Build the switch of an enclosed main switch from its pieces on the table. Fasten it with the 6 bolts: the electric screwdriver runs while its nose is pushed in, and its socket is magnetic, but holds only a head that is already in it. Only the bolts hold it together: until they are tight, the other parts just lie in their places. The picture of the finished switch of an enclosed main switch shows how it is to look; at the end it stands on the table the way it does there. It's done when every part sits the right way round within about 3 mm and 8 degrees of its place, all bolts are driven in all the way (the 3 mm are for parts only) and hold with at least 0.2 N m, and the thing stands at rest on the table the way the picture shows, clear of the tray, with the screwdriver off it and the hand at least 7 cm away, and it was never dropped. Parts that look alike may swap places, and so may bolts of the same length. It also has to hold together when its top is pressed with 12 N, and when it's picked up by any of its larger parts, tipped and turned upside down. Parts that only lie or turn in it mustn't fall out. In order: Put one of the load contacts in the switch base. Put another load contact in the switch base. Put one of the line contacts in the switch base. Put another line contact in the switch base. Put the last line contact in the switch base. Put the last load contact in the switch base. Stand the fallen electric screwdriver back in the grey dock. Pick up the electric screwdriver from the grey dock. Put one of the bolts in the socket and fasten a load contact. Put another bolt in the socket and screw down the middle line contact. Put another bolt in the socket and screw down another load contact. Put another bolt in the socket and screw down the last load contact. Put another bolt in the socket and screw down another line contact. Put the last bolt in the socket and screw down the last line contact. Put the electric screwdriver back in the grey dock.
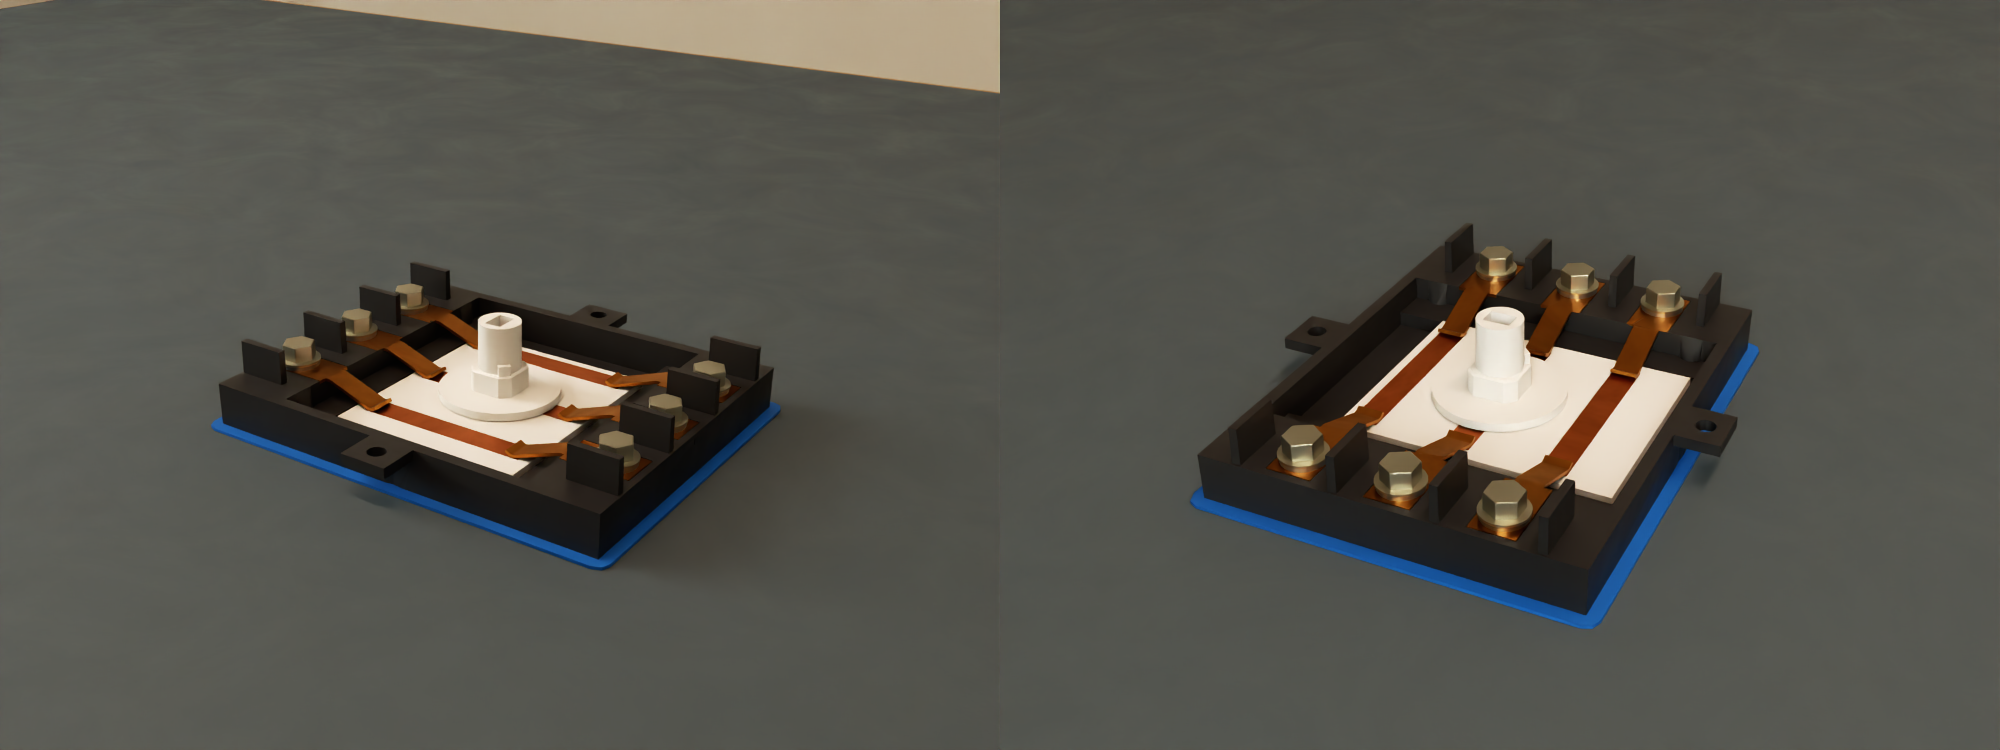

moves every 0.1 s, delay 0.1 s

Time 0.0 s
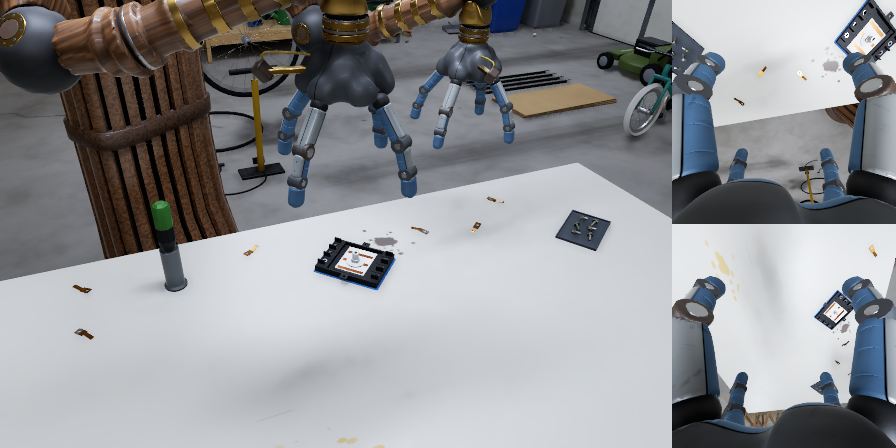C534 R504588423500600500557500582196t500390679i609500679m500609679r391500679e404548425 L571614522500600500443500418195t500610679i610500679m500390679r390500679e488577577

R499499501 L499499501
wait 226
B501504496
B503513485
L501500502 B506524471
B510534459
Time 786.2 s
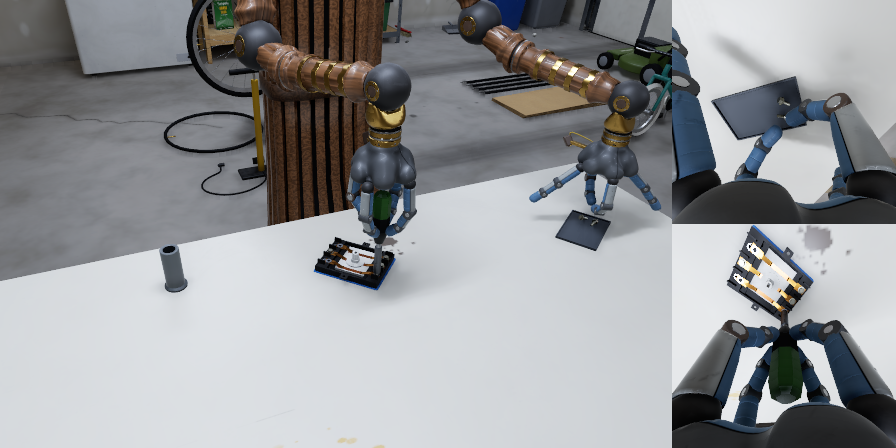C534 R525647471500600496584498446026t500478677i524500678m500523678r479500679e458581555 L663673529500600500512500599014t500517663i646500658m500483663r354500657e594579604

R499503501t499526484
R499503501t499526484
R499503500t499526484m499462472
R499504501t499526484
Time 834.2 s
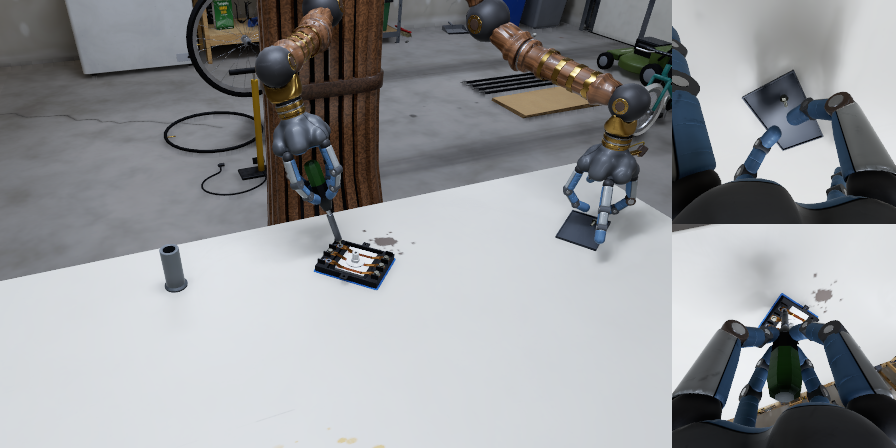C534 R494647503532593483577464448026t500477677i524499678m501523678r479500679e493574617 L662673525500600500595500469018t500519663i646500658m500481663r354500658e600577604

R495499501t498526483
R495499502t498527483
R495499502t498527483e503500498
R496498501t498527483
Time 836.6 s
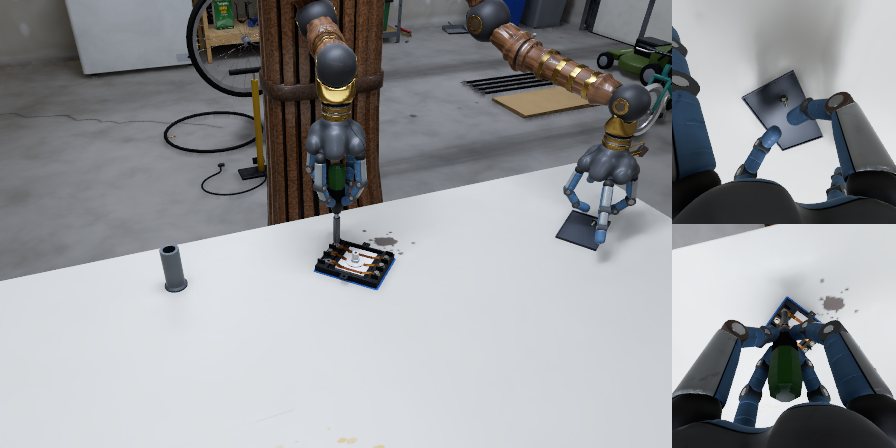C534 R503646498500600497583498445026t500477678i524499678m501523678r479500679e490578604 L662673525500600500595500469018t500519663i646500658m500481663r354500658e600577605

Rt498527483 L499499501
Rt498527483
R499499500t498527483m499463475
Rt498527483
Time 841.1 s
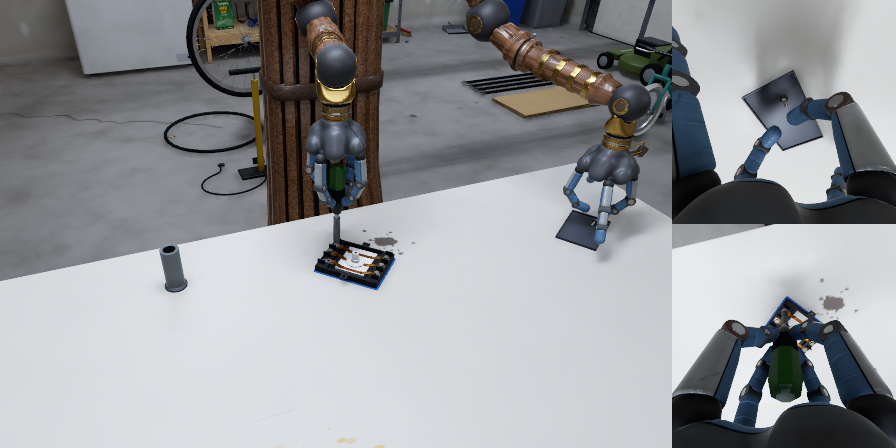C534 R503646498501600497583498445026t500477677i525499678m501523678r479501679e490578604 L662673525500600500595500469018t500519663i646500658m500481663r354500658e600577605

R498501501t498526483
R499501501t498526483
R499501501t498526483
R499502501t498526483m499463474
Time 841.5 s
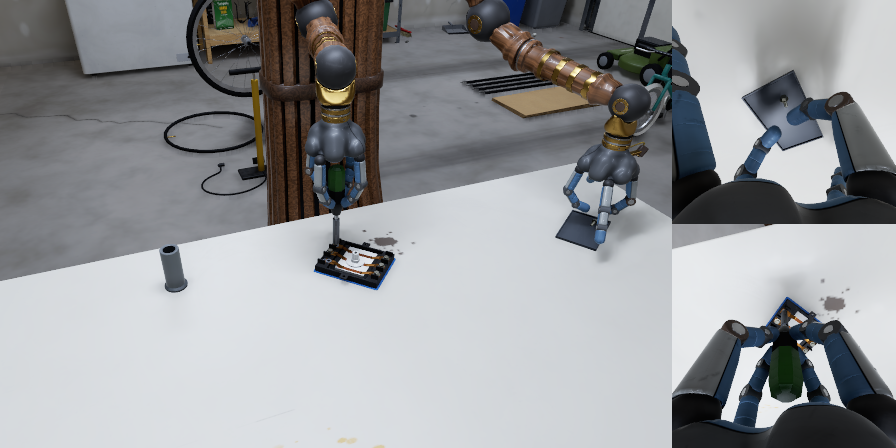C534 R503647498501600497583498445026t500478677i525500678m501523678r479501678e490578604 L662673525500600500595500469018t500519663i646500658m500481663r354500658e600577605

R498503501t498526483
R499504500t498526483
R499504500t498526483
R499504501t498526483
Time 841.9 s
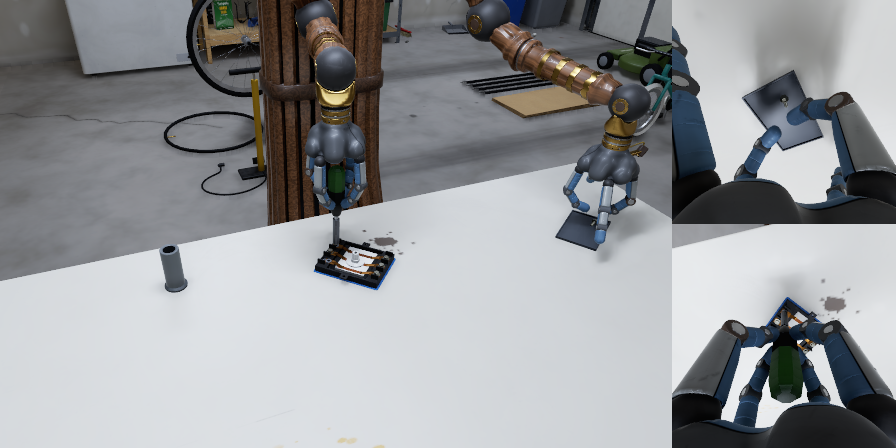C534 R503648498501600497583498445026t500478677i524500678m501523678r479501678e489578604 L662673525500600500595500469018t500519663i646500658m500481663r354500658e600577605

R498505501t498526483
Rt498526484r538499474
R499504501t498526483r537499474
R499505501t498526483
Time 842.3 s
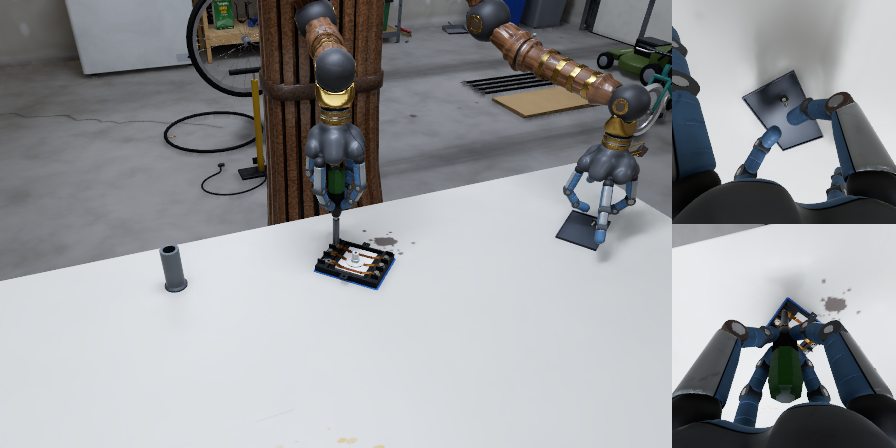C534 R502648498501600497583497445026t500478677i524500678m501523678r479501678e489578604 L662673525500600500595500469018t500519663i646500658m500481663r354500658e600577604

R499505501t498526483
R499505501t498526484
Rt498526484r537499475
R499506501t498526484
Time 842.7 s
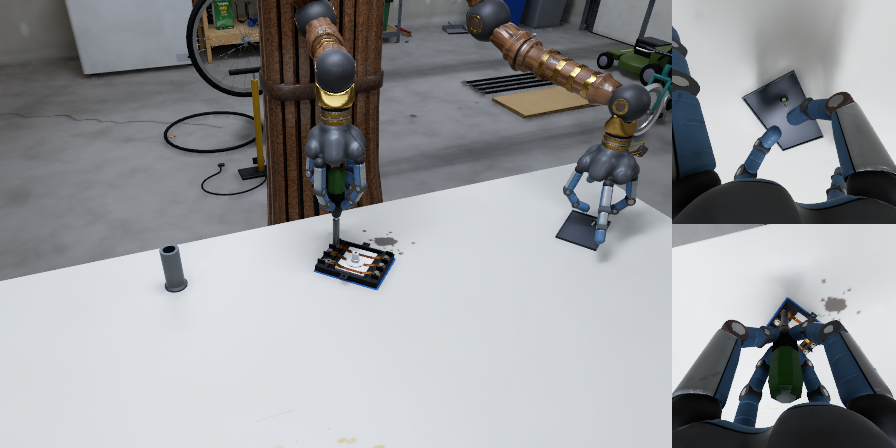C534 R503649498501600497583497445026t500478677i524500678m501523678r479501678e489578604 L662673525500600500595500469018t500519663i646500658m500481663r354500658e600577604

Rt498526483
R499506501t498526484
Rt498526484
R499507501t498526484
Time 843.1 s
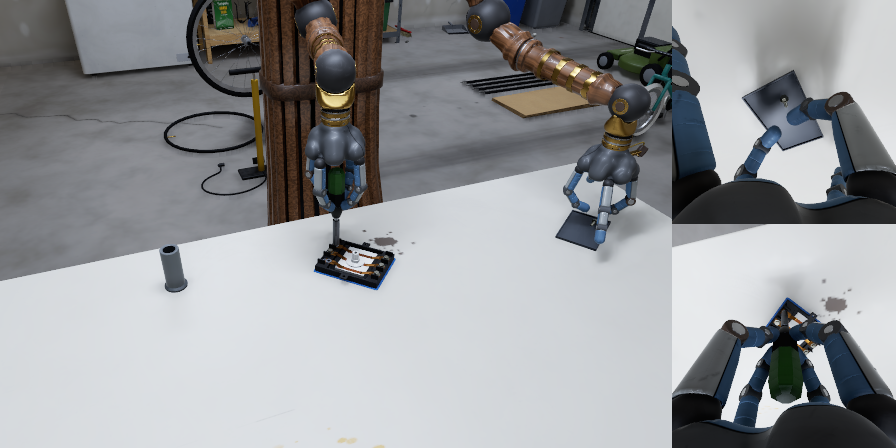C534 R503649498501600497583497445026t500478677i524500678m501523678r479501678e489578604 L662673525500600500595500469018t500519663i646500658m500481663r354500658e600577604

Rt498526484
R499507501t500525485i464500476r538499473
hold
hold
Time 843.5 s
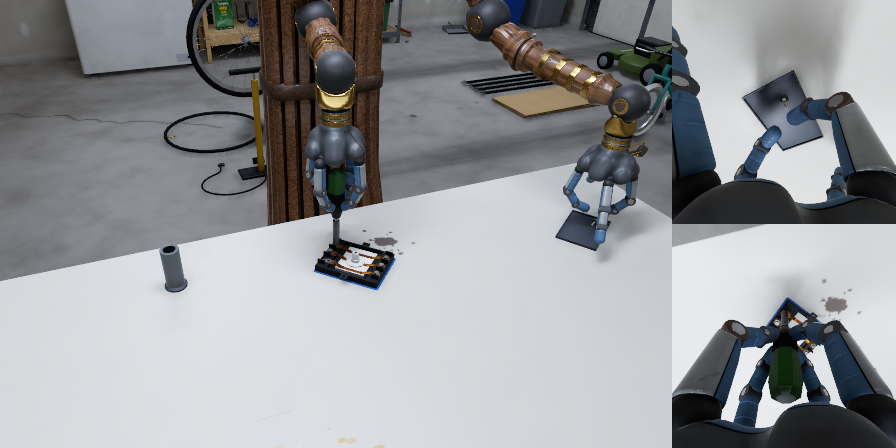C534 R503649498501600497583497445026t500478677i524500678m500523678r479501678e489578604 L662673525500600500595500469018t500519663i646500658m500481663r354500658e600577604

hold
hold
hold
hold
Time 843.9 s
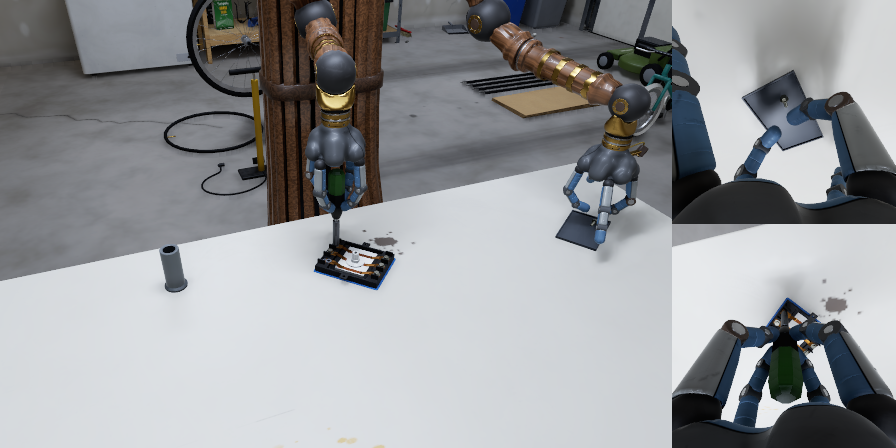C534 R503649498501600497583497445026t500478677i524500678m500523678r479500678e489578604 L662673525500600500595500469018t500519663i646500658m500481663r354500658e600577604

hold
Ri462506475m492463475r535495475
Ri461508475m489463475r533493477
R499505501m493463475r535496476
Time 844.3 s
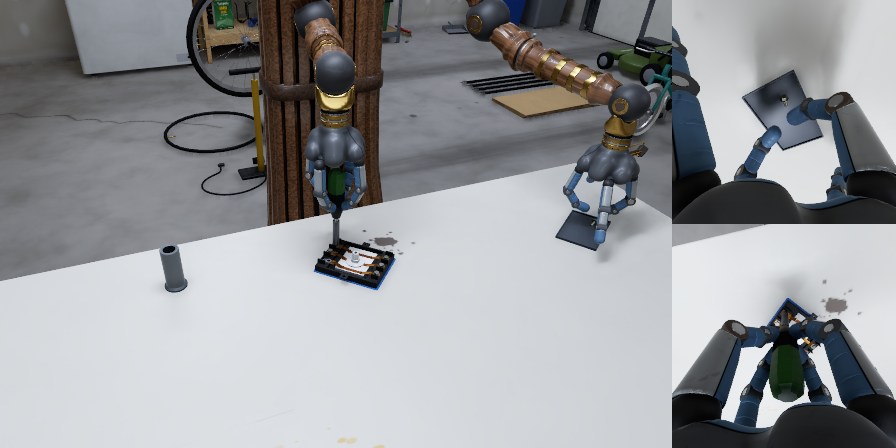C534 R502649498501600497584498445026t500477677i525499678m502523678r479501678e489578604 L662673525500600500595500469018t500519663i646500658m500481663r354500658e600577604

R499505501500500500500i462503475m496463474r536497474
Rm499463474r538499473
Ri464501476
Rm500463475
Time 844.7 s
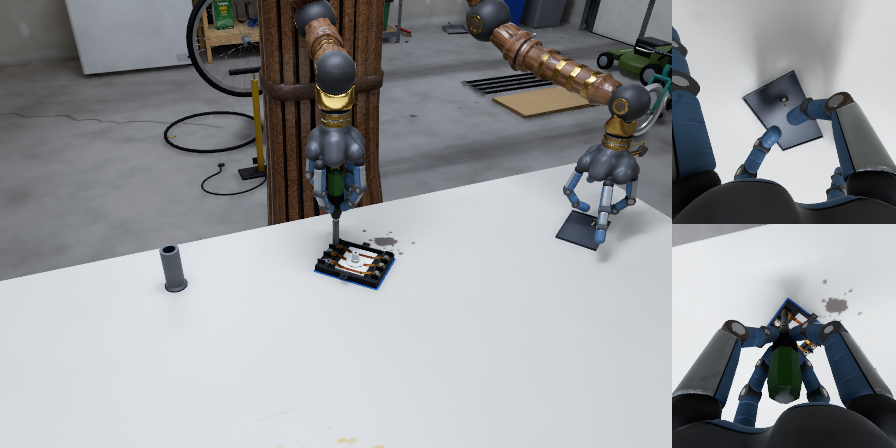C534 R502649498501600497584498445026t500477677i524500677m499523678r478500678e489578604 L662673525500600500595500469018t500519663i646500658m500481663r354500658e600577604

hold
Ri464500476
hold
hold
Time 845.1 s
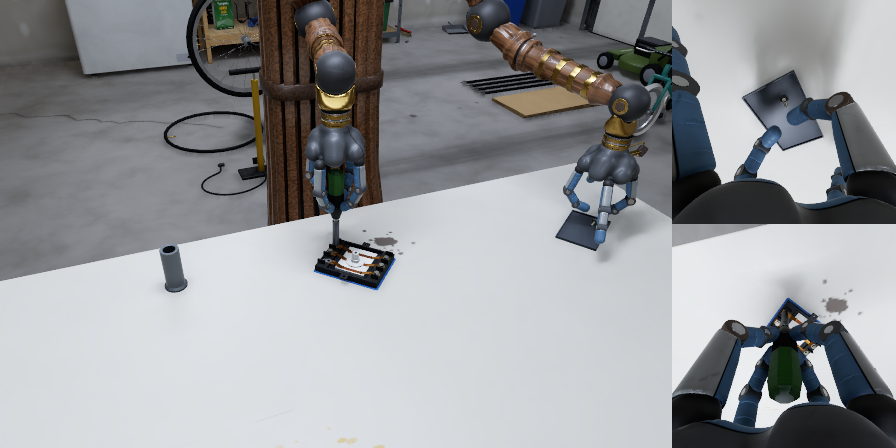C534 R502649498501600497583498445026t500477677i524500677m500523678r478500678e489578604 L662673525500600500595500469018t500519663i646500658m500481663r354500658e600577604

Rm500463475
hold
R499503501
R499501501r538500473
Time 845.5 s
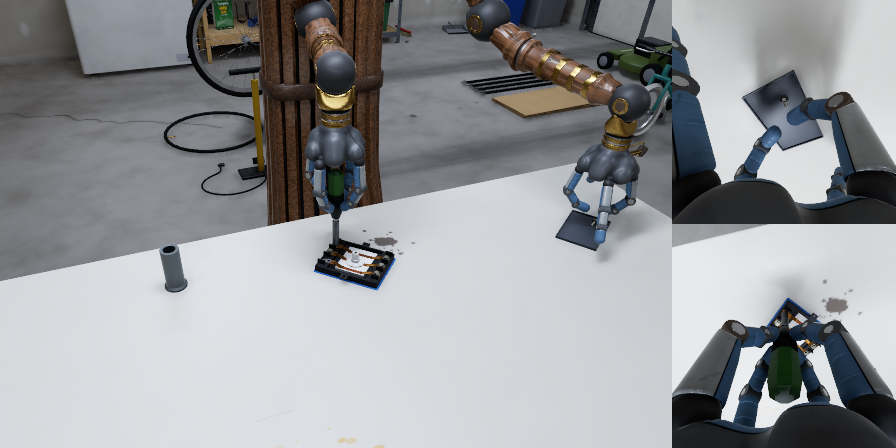C534 R502649498501600497583498445026t500477678i524500677m500523678r478500678e489578604 L662673525500600500595500469018t500519663i646500658m500481663r354500658e600577604

R499498501
R500496501e502499498
R499495501500500500500
R499492501t500526484
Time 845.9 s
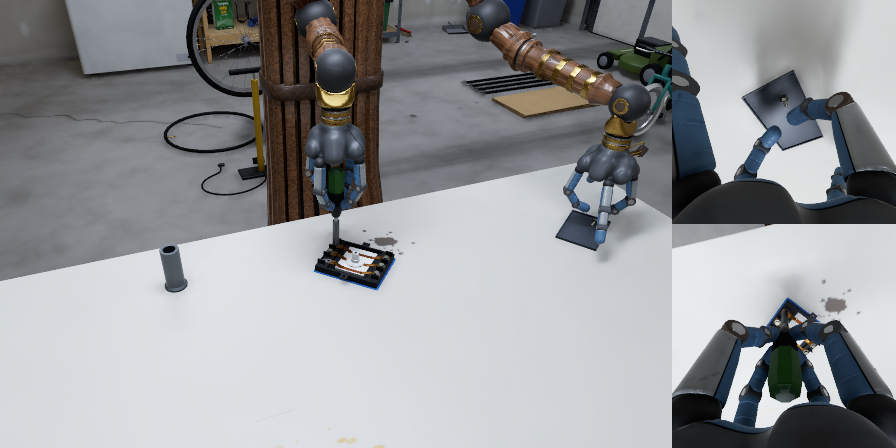C534 R502648498500600497583498445027t500477678i524500678m500523678r478500679e489578604 L662673525500600500595500469018t500519663i646500658m500481663r354500658e600577605

R499485500
R499481500
R498481501
R499484501e502500496
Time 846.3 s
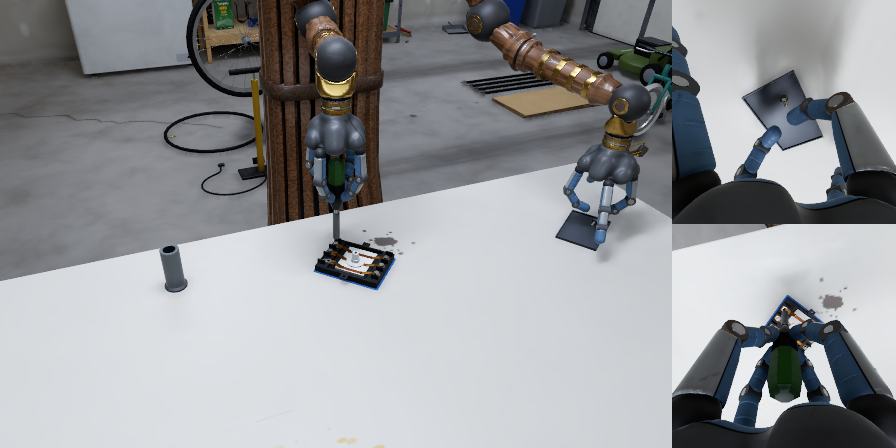C534 R502641499501600497583498445027t500477678i524500678m500523678r478500678e489578604 L662673525500600500595500469018t500519663i646500658m500481663r354500658e600577605

R499489500
R499495500
R499498500
hold
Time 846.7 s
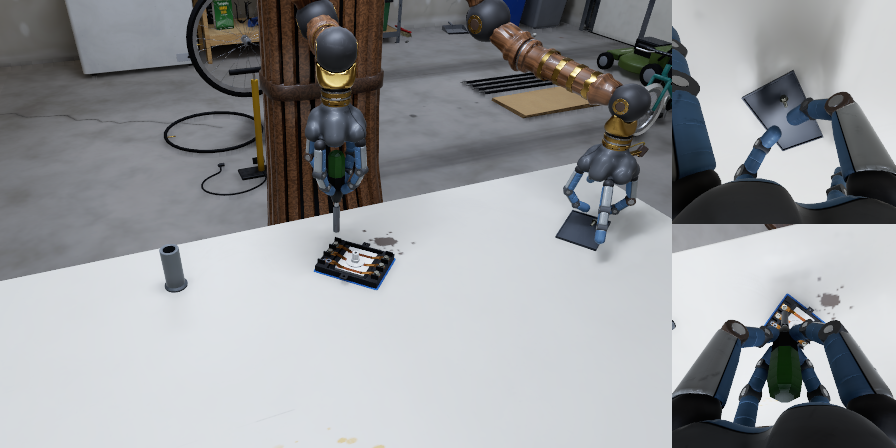C534 R503638498501600497583498445027t500477678i524500678m500523678r478500678e490578604 L662673525500600500595500469018t500519663i646500658m500481663r354500658e600577605

hold
hold
Rr538499473
hold
Rm500463475
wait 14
Rt500526483
hold
hold
hold
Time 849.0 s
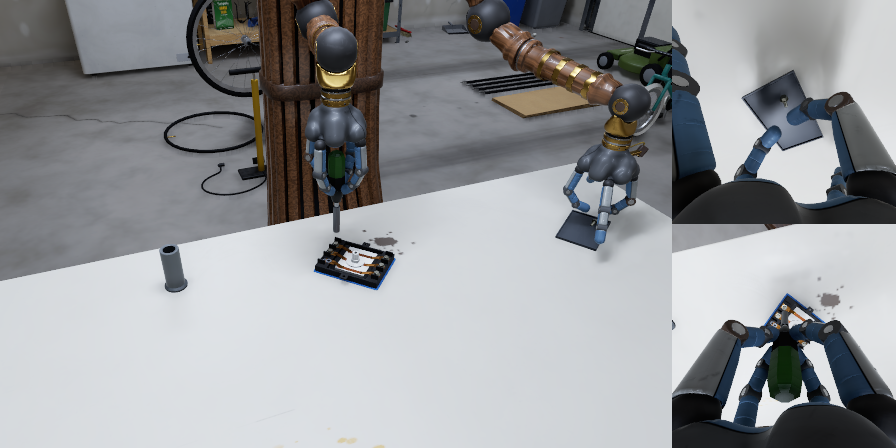C534 R503639498501600497583498445027t500477678i524500678m501523678r479500678e490578604 L662673525500600500595500469018t500519663i646500658m500481663r354500658e600577605

hold
hold
hold
hold
Ri463500475
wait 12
R501500503501498497500
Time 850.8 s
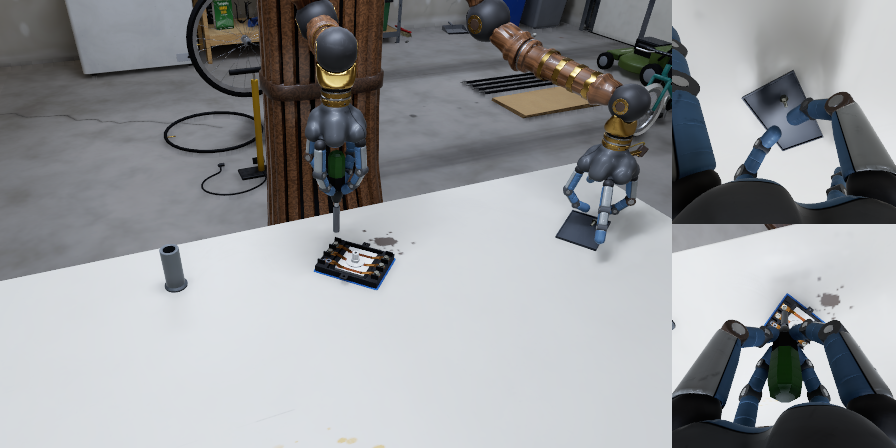C534 R503639498501600497583498445027t500477678i524499678m501523678r479500678e490578604 L662673525500600500595500469018t500519663i646500658m500481663r354500658e600577605

R503502505501496493500
R506506507502494488500m499463475
R510510509502491482500
R512513511502489478500e503499500
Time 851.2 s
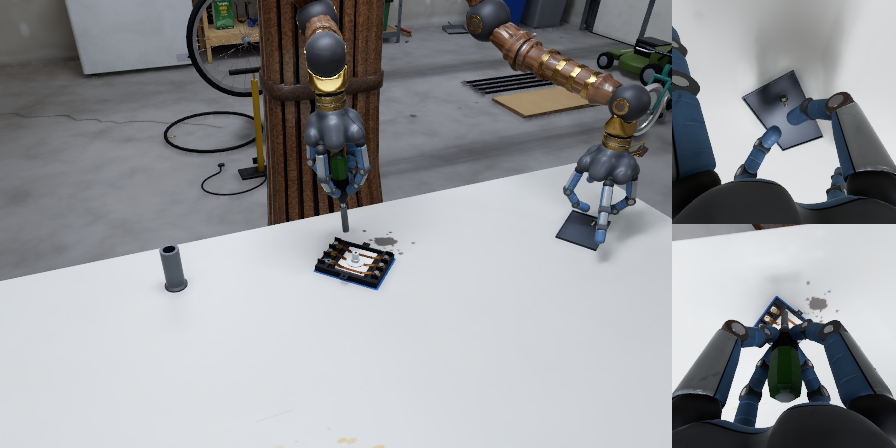C534 R507642501519598501587484453027t500477678i524499678m501523678r478500678e490578605 L662673525500600500595500469018t500519663i646500658m500481663r354500658e600577605

R513514512502488476500
R513515512500488476500
R512515512499488476500
R512514513498489475500e496503492
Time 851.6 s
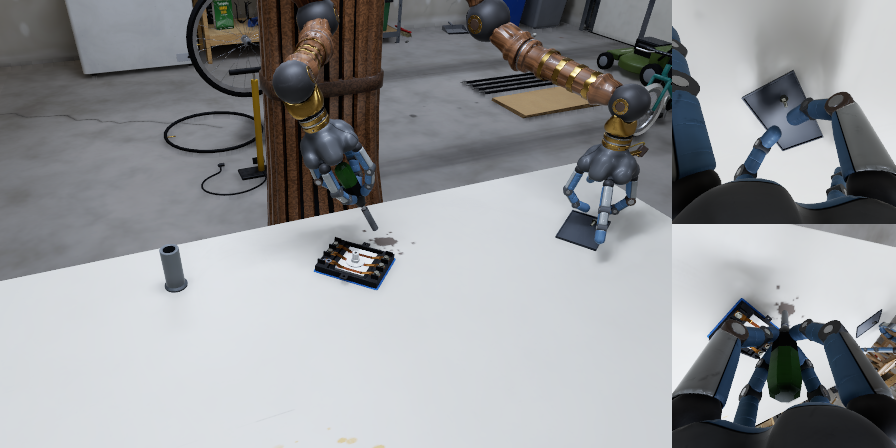C534 R515649506552585508583453469027t500477678i524499678m500523678r478500679e489578604 L662673525500600500595500469018t500519663i646500658m500481663r354500658e600577605

R511514514497490474500m499464475
R512514513497491475500
R512514511496493477500
R509510509496495482500e492504488
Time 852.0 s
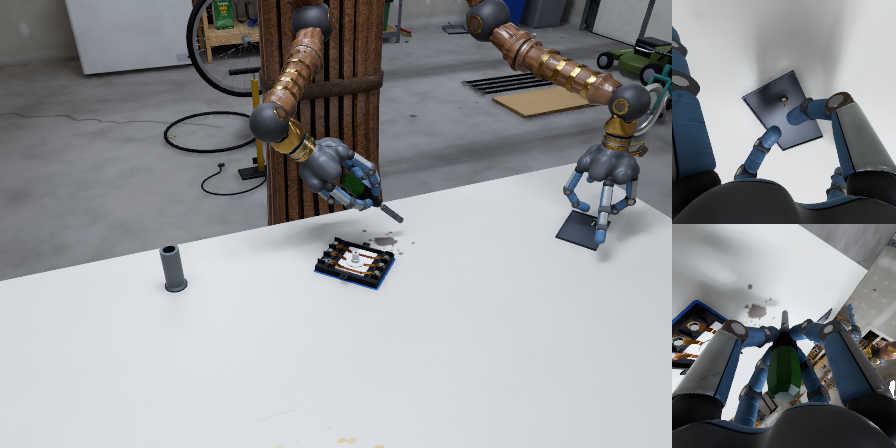C534 R522654512578561513563424483027t500477678i524499678m500523678r478500679e486580600 L662673525500600500595500469018t500519663i646500658m500481663r354500658e600577605

R505506507497497487500
R503503504499498493500
R500500502
hold
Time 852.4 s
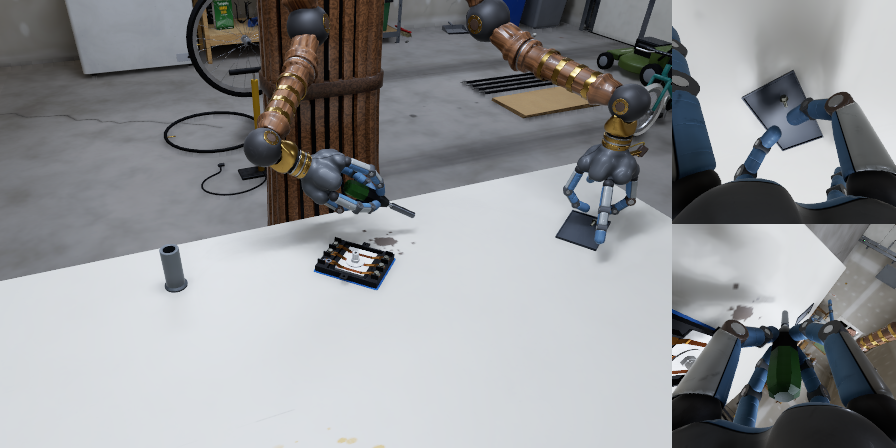C534 R524656514584551515553416486027t500477678i524499678m500523678r478500679e484581598 L662673525500600500595500469018t500519663i646500658m500481663r354500658e600577605

hold
hold
hold
hold
hold
hold
Ri464501476
hold
Rm500464476
hold
hold
hold
hold
Rt500527483
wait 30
Rr538498473
hold
hold
hold
hold
hold
hold
hold
hold
hold
hold
hold
hold
hold
hold
hold
hold
hold
Rt500527482
hold
hold
hold
hold
hold
hold
hold
hold
hold
hold
hold
hold
Ri464500476
R499499501
Re490502501
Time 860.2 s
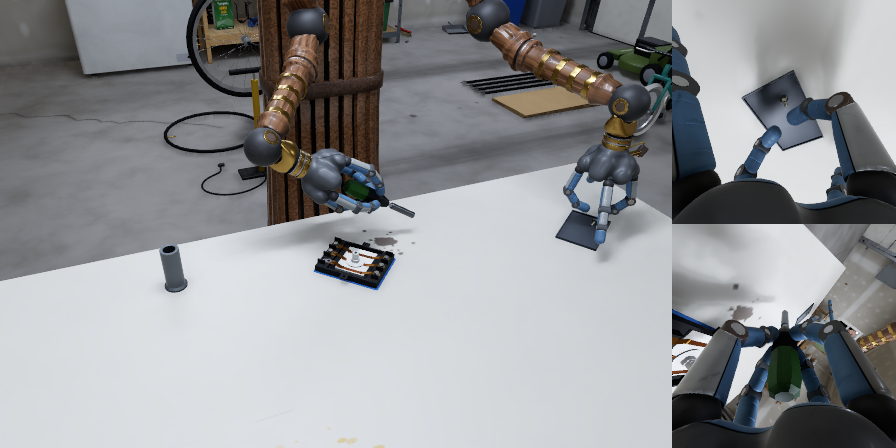C534 R524656514584552515554417486027t500477678i524499678m500523678r478500678e484581598 L662673525500600500595500469018t500519663i646500658m500481663r354500658e600577605

Re484504503
Re484504502
Rm499465477e486503502
Re486503501
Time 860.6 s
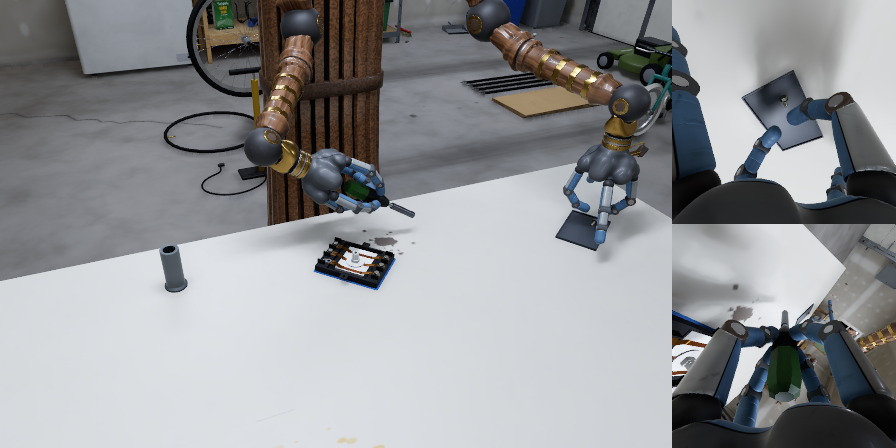C534 R524656514584552515554417486027t500477678i524499678m501523678r478500678e478582599 L662673525500600500595500469018t500519663i646500658m500481663r354500658e600577605

Re486503501
Re487503501
Re487502500
Re488502500
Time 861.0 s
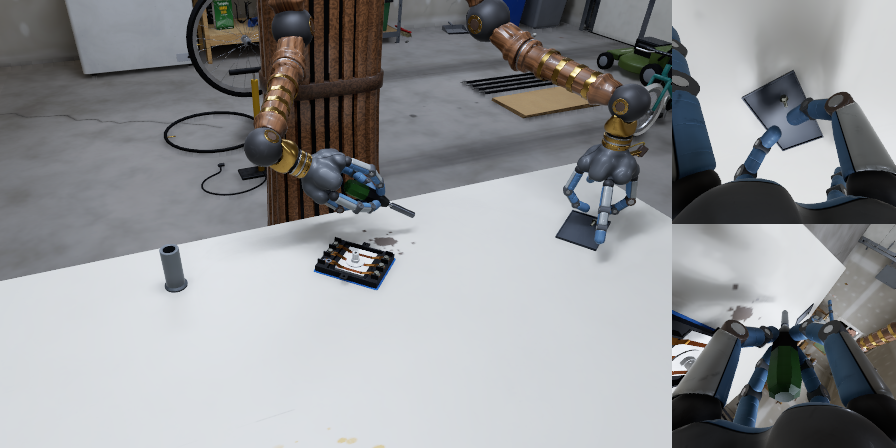C534 R524656514584552515554417486027t500477678i524499678m500523678r478500679e473583600 L662673525500600500595500469018t500519663i646500658m500481663r354500658e600577605

Rm500465477e488502500
Re488502499
Rr538499474e489501499
Re489501499
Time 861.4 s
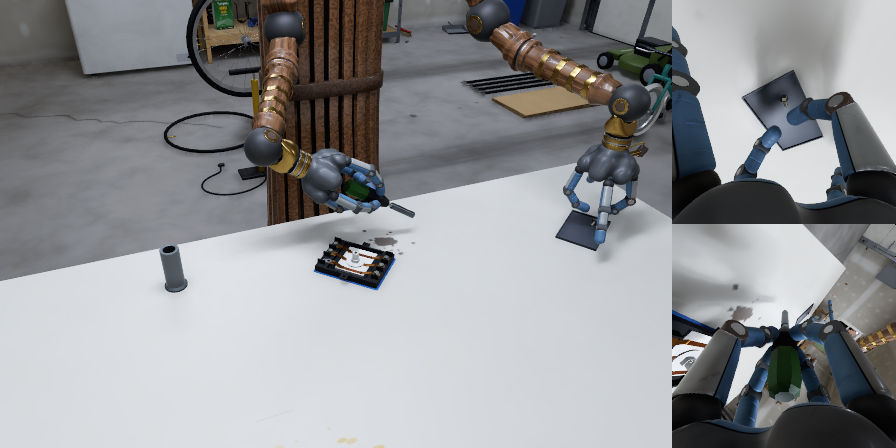C534 R524656514584552515554417486027t500477678i524499678m500523678r478500678e468583601 L662673525500600500595500469018t500519663i646500658m500481663r354500658e600577604

hold
Re490502499
hold
Re489501498
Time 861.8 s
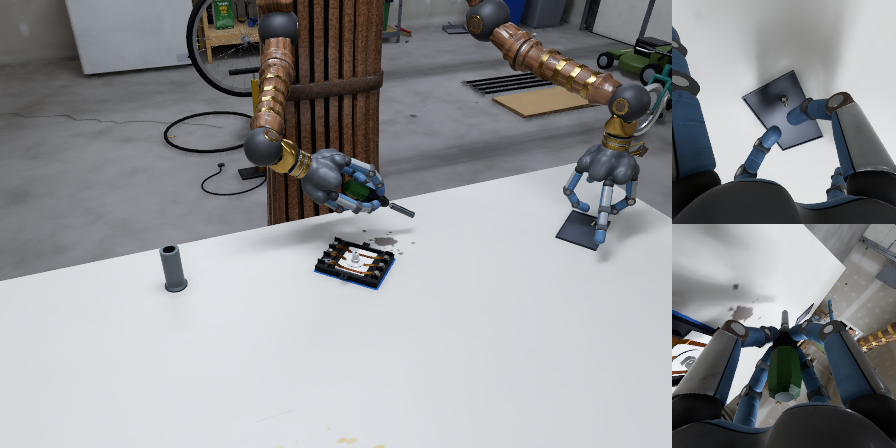C534 R524656514584552515554417486027t500477678i524499678m501523678r478500679e464584601 L662673525500600500595500469018t500519663i646500658m500481663r354500658e600577605

hold
Re490501498
hold
Re490501498
